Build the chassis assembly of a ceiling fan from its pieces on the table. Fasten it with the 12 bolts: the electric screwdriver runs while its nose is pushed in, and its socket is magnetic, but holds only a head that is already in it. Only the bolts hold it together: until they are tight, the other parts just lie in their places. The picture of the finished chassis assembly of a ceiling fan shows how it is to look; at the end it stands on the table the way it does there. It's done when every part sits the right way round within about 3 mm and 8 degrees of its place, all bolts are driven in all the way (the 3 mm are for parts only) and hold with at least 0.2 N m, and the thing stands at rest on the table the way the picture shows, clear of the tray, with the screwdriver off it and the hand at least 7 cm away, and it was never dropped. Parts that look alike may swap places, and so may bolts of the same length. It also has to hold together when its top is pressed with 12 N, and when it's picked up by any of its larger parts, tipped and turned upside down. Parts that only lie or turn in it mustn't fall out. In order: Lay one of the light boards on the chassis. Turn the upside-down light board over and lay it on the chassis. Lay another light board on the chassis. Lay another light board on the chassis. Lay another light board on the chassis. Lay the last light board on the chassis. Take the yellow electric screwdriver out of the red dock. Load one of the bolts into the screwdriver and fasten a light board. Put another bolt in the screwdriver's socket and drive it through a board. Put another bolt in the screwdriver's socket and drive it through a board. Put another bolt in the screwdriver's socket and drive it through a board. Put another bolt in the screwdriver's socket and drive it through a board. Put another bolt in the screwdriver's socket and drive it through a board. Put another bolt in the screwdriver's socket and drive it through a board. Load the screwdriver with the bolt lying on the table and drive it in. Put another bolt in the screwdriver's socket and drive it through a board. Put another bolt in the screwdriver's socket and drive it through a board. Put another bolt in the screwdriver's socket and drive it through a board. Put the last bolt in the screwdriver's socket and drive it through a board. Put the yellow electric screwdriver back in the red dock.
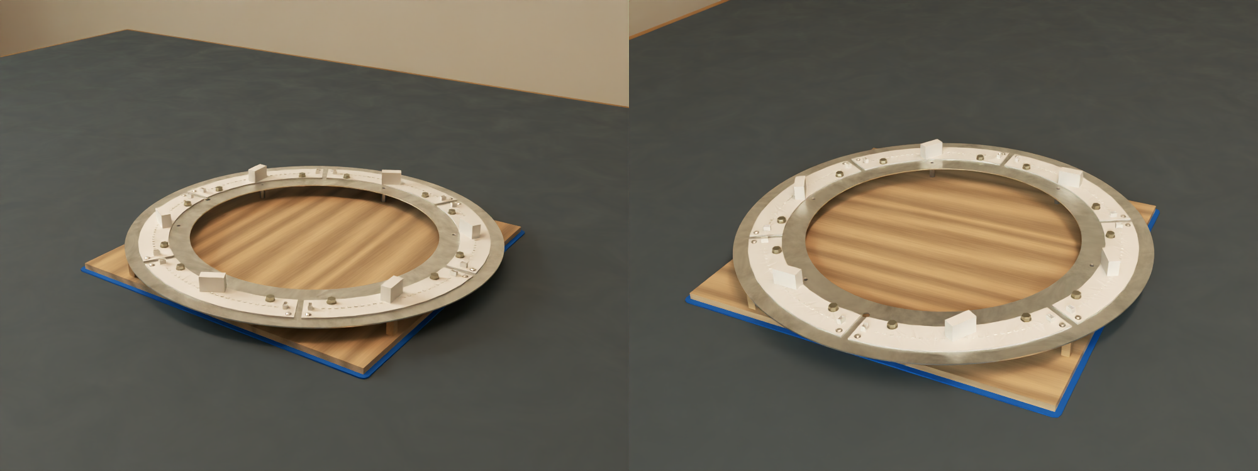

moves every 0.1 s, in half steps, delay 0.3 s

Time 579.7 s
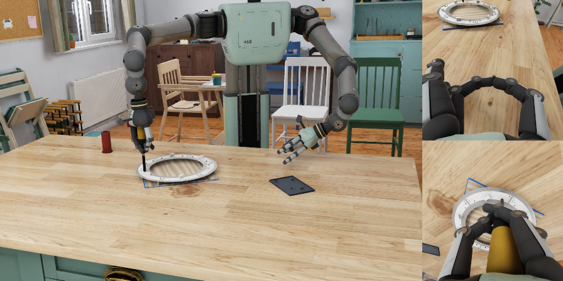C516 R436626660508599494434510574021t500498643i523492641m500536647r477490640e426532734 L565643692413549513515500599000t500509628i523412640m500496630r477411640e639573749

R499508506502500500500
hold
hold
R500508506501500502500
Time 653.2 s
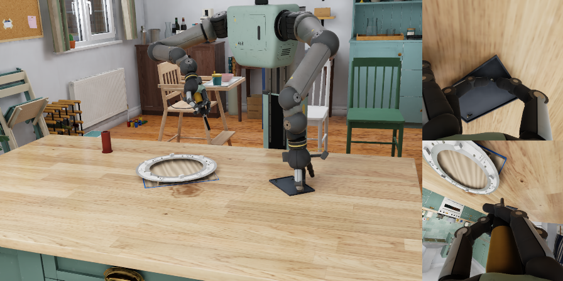C516 R484607724519566428582530549021t500498643i523493641m500537647r477490640e432557842 L571655620510599498469502405011t500515629i523398629m500486630r477398629e599540671

hold
Lt500496500m500505500
Lt500496501m500505501
hold
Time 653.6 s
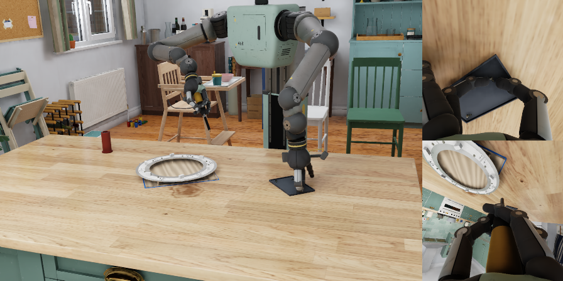C516 R484607724519566428582530549021t500498643i523493641m500537647r477490640e432557842 L571655619510599498469501405005t500513628i523398629m500490630r477398629e599540671

Rt500517489 Lt500497501m500503501
Lt500496500m500502500
Lt500499499i500501501m500503498r500501501
Lt500498498i500505504m500506496r500504503
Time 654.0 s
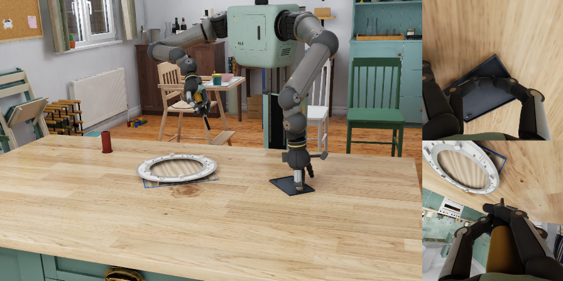C516 R484607724519566428582530549021t500498643i523493641m500537647r477490640e432557842 L571655619510599498469501405000t500509629i523398629m500494631r477398629e599540671

L501498504t500497497i500506505m500508495r500506505
L501494504i500506505r500506505
L501488502i500506505r500506505
L501478502i500506505r500506505
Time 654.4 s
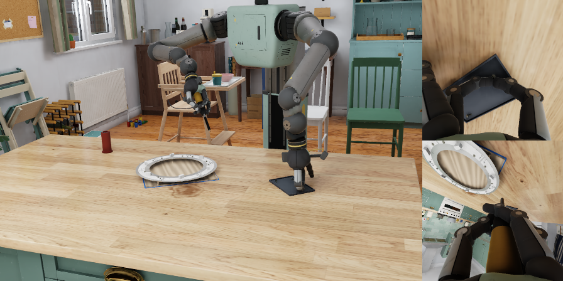C516 R484607724519566428582530549021t500498643i523493641m500537647r477490640e432557842 L571655620510599498469502405000t500509628i523401632m500495630r477401632e599540671

L499472504i500507505r500507505
L499472504i500507504r500507504
L501478502i500504503r500507504
L501486502i500505503r500507504
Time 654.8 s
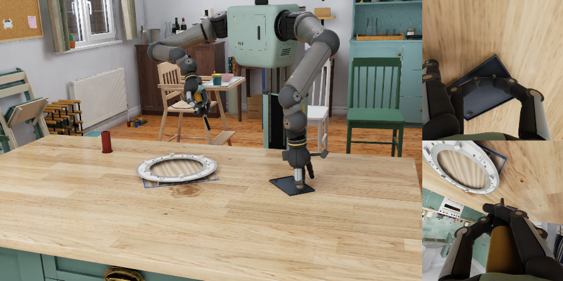C516 R484607724519566428582530549021t500498643i523493641m500537647r477490640e432557842 L571651620510599498469501405000t500509628i523408638m500495630r477408637e601538671

Li500505503r500507504
Li500502501m500507496r500507504
Li500502501r500506503
Li500502501
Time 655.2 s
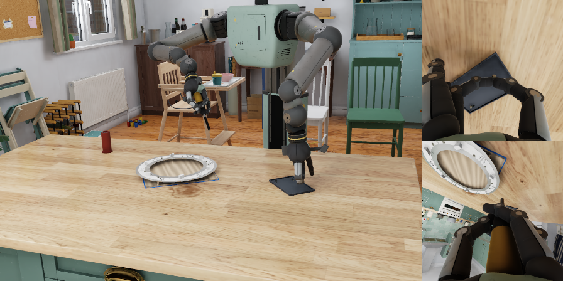C516 R484607724519566428582530549021t500498643i523493641m500537647r477490640e432557842 L571649620510599498469501405000t500509628i523413641m500495630r477415642e602536671

hold
hold
R495496505 L499490504i500502501
R488496507501498502500 L496482507500498500500
